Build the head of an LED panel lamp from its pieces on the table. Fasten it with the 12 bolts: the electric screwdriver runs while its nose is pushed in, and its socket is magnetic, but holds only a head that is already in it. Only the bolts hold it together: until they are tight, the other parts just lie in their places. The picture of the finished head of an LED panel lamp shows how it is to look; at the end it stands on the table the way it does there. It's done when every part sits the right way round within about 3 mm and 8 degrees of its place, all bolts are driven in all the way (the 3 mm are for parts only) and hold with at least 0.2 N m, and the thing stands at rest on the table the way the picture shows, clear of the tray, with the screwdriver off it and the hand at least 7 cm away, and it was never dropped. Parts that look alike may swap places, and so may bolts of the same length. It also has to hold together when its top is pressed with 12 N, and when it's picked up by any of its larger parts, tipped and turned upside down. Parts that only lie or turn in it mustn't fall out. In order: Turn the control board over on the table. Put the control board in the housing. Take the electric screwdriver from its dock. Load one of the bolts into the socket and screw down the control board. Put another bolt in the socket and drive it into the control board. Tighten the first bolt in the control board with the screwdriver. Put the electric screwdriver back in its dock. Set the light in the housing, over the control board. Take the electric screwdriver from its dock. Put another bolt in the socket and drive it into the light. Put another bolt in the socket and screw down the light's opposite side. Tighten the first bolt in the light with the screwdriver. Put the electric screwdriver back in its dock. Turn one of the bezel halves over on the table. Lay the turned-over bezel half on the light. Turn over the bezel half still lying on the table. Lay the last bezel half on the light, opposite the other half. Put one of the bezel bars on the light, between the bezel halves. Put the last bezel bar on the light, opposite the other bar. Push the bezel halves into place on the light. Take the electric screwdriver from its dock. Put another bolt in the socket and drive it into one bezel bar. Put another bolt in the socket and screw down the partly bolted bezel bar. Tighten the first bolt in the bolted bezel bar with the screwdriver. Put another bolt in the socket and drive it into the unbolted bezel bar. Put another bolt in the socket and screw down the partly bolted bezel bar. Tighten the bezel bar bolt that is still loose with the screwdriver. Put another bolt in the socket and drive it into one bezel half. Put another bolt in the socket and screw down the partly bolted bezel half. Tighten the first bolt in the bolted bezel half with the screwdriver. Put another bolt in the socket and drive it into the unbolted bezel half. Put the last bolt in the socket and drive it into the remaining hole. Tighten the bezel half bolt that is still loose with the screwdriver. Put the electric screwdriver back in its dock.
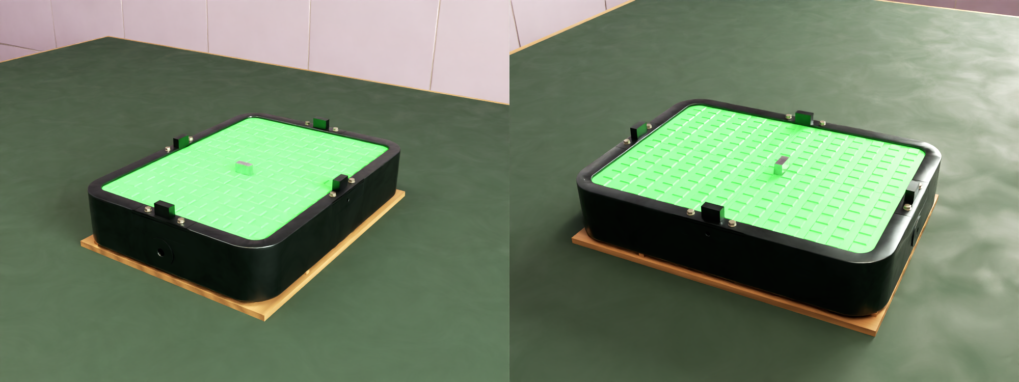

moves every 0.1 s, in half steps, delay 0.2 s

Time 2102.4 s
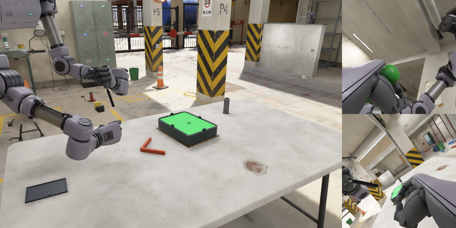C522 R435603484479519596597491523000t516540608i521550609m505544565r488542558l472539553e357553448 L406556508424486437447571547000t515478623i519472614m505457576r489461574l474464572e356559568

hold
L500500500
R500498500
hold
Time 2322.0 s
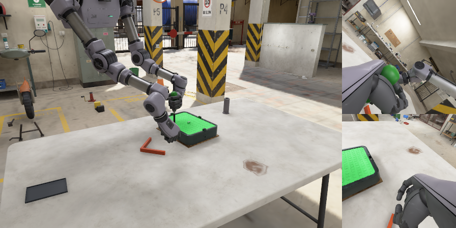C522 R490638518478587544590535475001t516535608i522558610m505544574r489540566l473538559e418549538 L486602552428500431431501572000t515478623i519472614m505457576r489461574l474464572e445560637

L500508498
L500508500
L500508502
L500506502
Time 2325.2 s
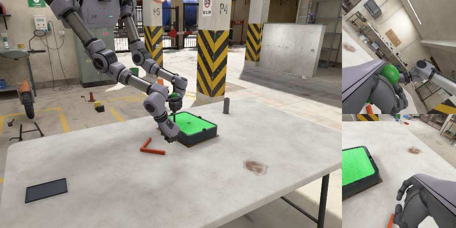C522 R490637518478587544590535475001t516535608i522558610m505544574r489540566l473538559e418549538 L486604551428501430430501572000t515478623i519472614m505457576r489461574l474464572e446560636

hold
hold
Lt503481496
hold
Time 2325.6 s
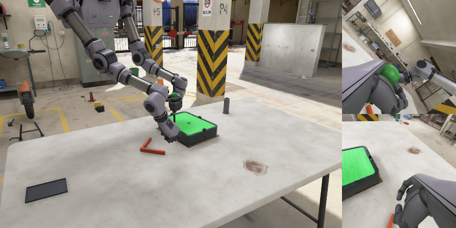C522 R490637518478587544590535475001t516535608i522558610m505544574r489540566l473538559e418549538 L486604551428501430430501572000t515478623i519472614m505457576r489461574l474464572e446560636

hold
Lt504481496
hold
hold
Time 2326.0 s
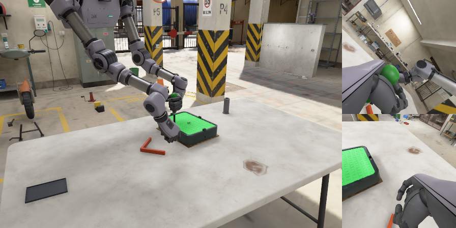C522 R490637518478587544590535475001t516535608i522558610m505544574r489540566l473538559e418549538 L486604551428501430430501572000t515478623i519472614m505457576r489461574l474464572e446560636

hold
hold
hold
hold
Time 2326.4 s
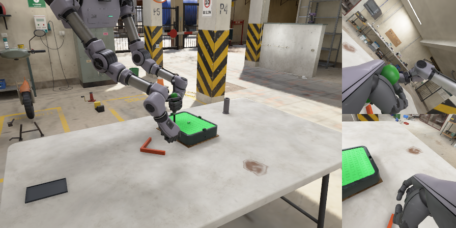C522 R490637518478587544590535475001t516535608i522558610m505544574r489540566l473538559e418549538 L486604551428501430430501572000t515478623i519472614m505457576r489461574l474464572e446560636

hold
R500492500e500494500 L499496504e508492500
R500478500e500482500 L499484504e508478500
R502470500e500470500 L500474502e509466498
R502470500e502468499 L502468500e507468498
L500482500
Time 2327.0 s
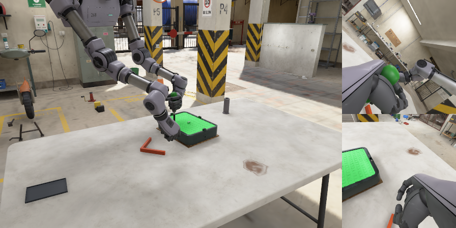C522 R490634518478587544590535475001t516535608i522558610m505544574r489540566l473538559e417546538 L486601552428500431431501572000t515479623i519472614m505457576r489461574l474464572e447556636

R498496500 L500494500
hold
hold
hold
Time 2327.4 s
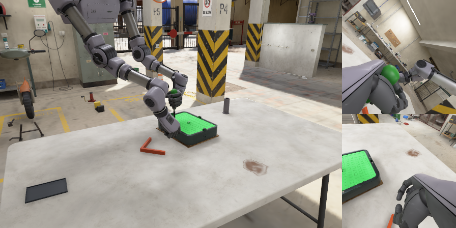C522 R490632518478587544590535475001t516535608i522558610m505544574r489540566l473538559e417543538 L486598552428500431431501572000t515479623i519472614m505457576r489461574l474464572e447554636

hold
L500500500
hold
hold
hold
hold
hold
hold
hold
hold
hold
hold
hold
hold
hold
hold
hold
hold
hold
hold
hold
hold
hold
hold
hold
hold
hold
hold
hold
hold
hold
hold
hold
hold
hold
hold
Lt505481496
hold
hold
hold
hold
hold
hold
hold
Lt504481496
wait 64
R498498500 L502496500
R497494497 L501490502
R490488491497500497500 L502486511500498500500
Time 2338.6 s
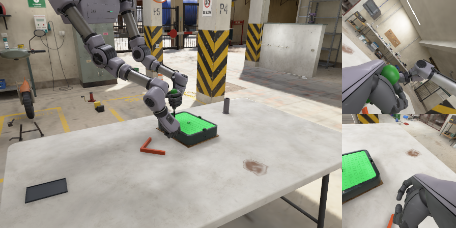C522 R490631518478587544590535475001t516535608i522558610m505544574r489540566l473538559e417544538 L486598552428500431431501572000t515479623i519472614m505457576r489461574l474464572e447554636

R481480483495500497500 L504484519500494500500
R469466474493498496500 L507482531500492500500
R461452466489498493500 L508480537500490500500
R452440461488498491500 L507478547500488500500
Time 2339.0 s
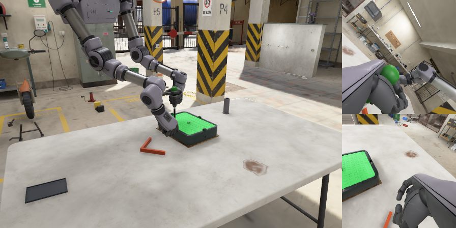C522 R487627515480589541591532474001t516535608i522558610m505544574r489540566l473538560e410548540 L487595556430499428428501570000t515479623i519472614m505457576r489461574l474464572e442556641

R445436462488498491500 L506478553500486502500
R441432463486498490500 L505478557500484502500
R439428464482498487500 L504476559500482502500
R432426473482498487500 L499478564500482500500
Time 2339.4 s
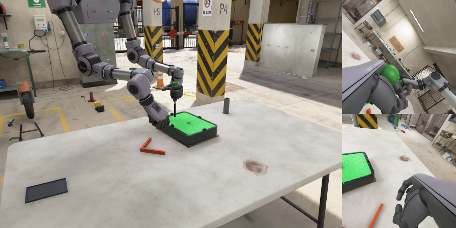C522 R476613506486594531593523472001t516535608i522558610m505544574r489540566l473538560e394555543 L489590566438498422422501562000t515479623i519472614m505457576r489461574l474464572e435558653

R431428481482498487500 L494478560500482500500
R434426484481500487500 L490476559500482500500
R431426487481500487500 L483478560500480500500
R432428492481500487500 L481478559500480498500
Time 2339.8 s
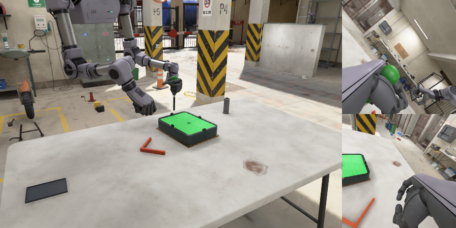C522 R461597501496598517595509471001t516535608i522558610m505544574r489540566l473538560e376559546 L489585579449499414414500551000t515479623i519473614m505457576r489461574l474464572e426557668

R434428494481500487500 L480478555500482498500
R441434496482500487500 L479480551500482498500
R451442498484500490500 L479482544500484498500
R469464499491500494500 L483488527500490498500
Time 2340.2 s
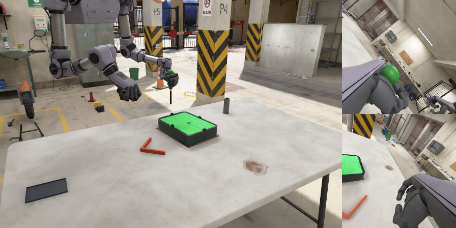C522 R448582499506600502595495470001t516535608i522558610m505544574r489540566l473538560e358558547 L485581591462500408408501538000t515479623i519473614m505457576r489461574l474464572e417552684

R490488500497500497500
hold
L502500499
hold
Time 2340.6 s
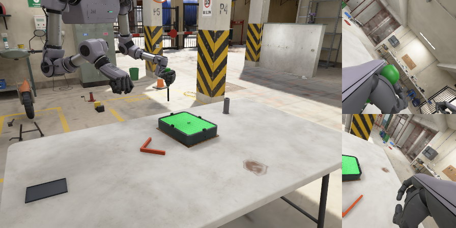C522 R444578499509600498595491470001t516535608i522558610m505544574r489540566l473538560e352557548 L483579594466500406406502534000t515479623i519473614m505457576r489461574l474464572e415549689

hold
L500498500502500500500
hold
hold
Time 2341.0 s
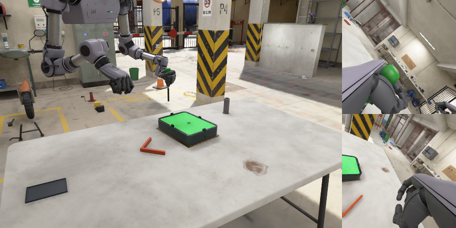C522 R444578499509600498595491470001t516535608i522558610m505544574r489540566l473538560e352557548 L483579594466499406406502534000t515479623i519473614m505457576r489461574l474464572e415549689

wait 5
B503504500
B507511500
B513519500
B519526500
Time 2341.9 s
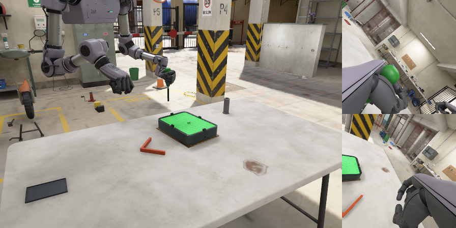C522 R445578499509600498595491470001t516535608i522558610m505544574r489540566l473538560e354557549 L484579595466499406406501534000t515479623i519473614m505457576r489461574l474464572e416549690

B523533500
B528539500
L503500503 B532545500
B535549500
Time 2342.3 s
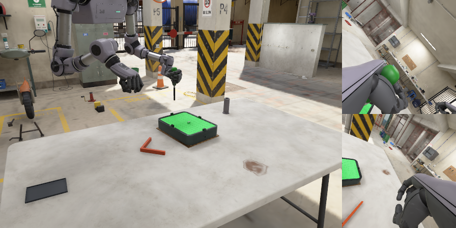C522 R458578506509600498595491470001t516535608i522558610m505544574r489540566l473538560e368557556 L497579601466499406406502534000t515479623i519473614m505457576r489461574l474464572e431549697

B537553499
B538555499
B540558500
B541559500
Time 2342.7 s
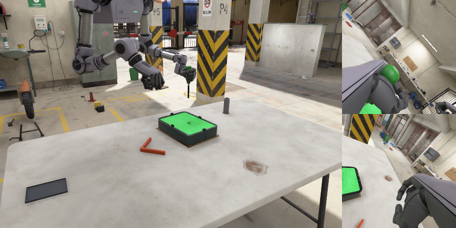C522 R481578518509600498595491470001t516535608i522558610m505544574r489540566l473538560e392557569 L520579613466499406406502534000t515479623i519473614m505457576r489461574l474464572e455549710

B541557500
B540556500
B538554500
B534549500
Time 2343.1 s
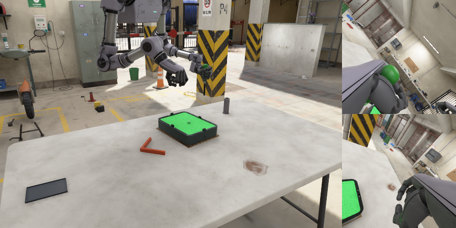C522 R508578532509600498595491470001t516535608i522558610m505544574r489540566l473538560e420557583 L547579627466499406406502534000t515479623i519473614m505457576r489461574l474464572e482549724

L496500499 B531544500
B528539500
B524534500
B519527500
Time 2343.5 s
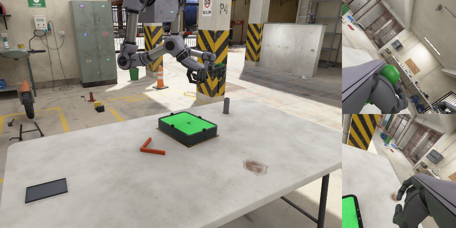C522 R530578544509600498595491470001t516535608i522558610m505544574r489540566l473538560e441557594 L570579639466500406406502534000t515479623i519473614m505457576r489461574l474464572e503549735

R498500500 B513519500
B508511500
hold
hold
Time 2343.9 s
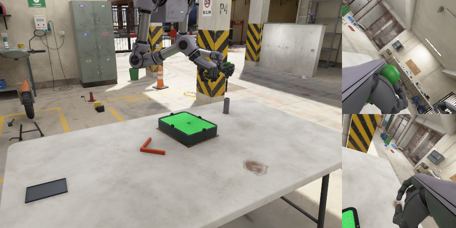C522 R542578550509600498595491470001t516535608i522558610m505544574r489540566l473538560e451557599 L581579645466500406406502534000t515479623i519473614m505457576r489461574l474464572e513549740

hold
hold
hold
hold
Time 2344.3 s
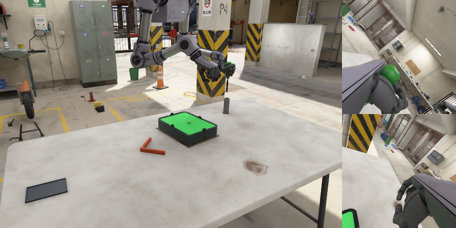C522 R542578550509600498595491470001t516535608i522558610m505544574r489540566l473538560e451557599 L581579645466500406406502534000t515479623i519473614m505457576r489461574l474464572e513549740

hold
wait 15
R500502500 L500502500
R500514500e500514500 L500512500e500514500
R500528500e500530500 L500526500e500528500
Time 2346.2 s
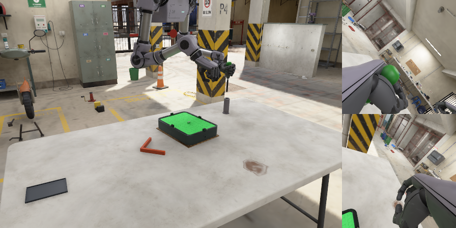C522 R542578550509600498595491470001t516535608i522558610m505544574r489540566l473538560e451557599 L582579645466500406406502534000t515479623i519473614m505457576r489461574l474464572e513549740

R500534500e500536500 L500532500e500536502
R500526500e500528500 L500526500
hold
hold
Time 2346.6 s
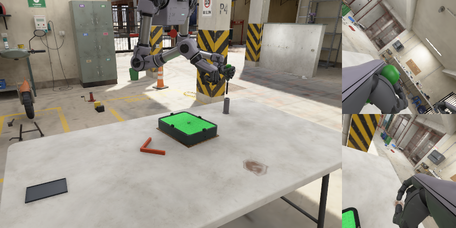C522 R542584550509600498595491470001t516535608i522558610m505544574r489540566l473538560e451563599 L582585645466500406406502534000t515479623i519473614m505457576r489461574l474464572e513556740

hold
hold
hold
hold
hold
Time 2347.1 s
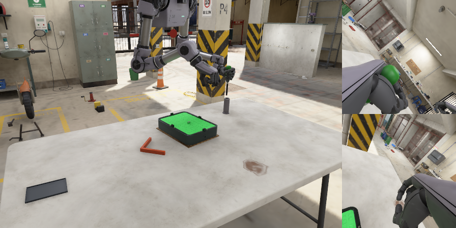C522 R542584550509600498595491470001t516535608i522558610m505544574r489540566l473538560e451564599 L582586645466500406406502534000t515479623i519473614m505457576r489461574l474464572e513556740

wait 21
L501502502
L504504507i499514488
L510508511
L512518511
L508520508
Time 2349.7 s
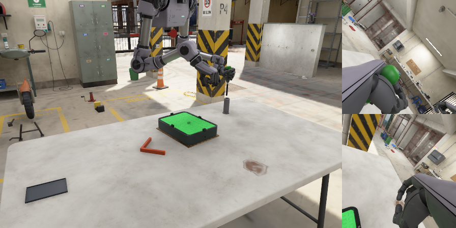C522 R542584550509600498595491470001t516535608i522558610m505544574r489540566l473538560e451564599 L583587646466500406406502534000t515479623i519472614m505457576r489461574l474464572e514556740

L505512505
L501504502
hold
hold
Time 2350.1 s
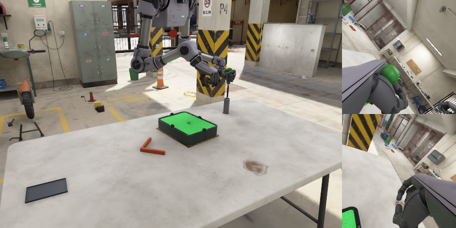C522 R542584550509600498595491470001t516535608i522558610m505544574r489540566l473538560e451564599 L584590647466500406406502534000t515479623i519472614m505457576r489461574l474464572e516556740

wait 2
L500500502
L500504502
L500508502
L500510500
L500512500
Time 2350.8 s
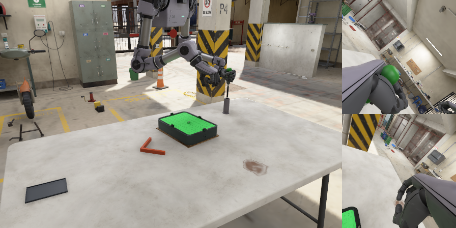C522 R542584550509600498595491470001t516535608i522558610m505544574r489540566l473538560e451564599 L584590648466500406406502534000t515479623i519472614m505457576r489461574l474464572e516556739

L500512500
L500512500
L500512500
L500512500
